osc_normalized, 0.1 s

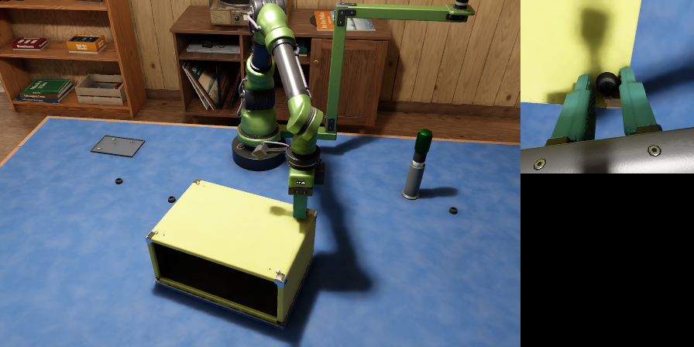R 411 148 162, 0 0 -100, -100 0 0, 27. Camera 1140 166 814, -78 -11 -61, -13 99 -1

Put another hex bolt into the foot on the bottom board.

[0.000, 0.000, 0.009, 0.000, 0.000, 0.000, 0.26]
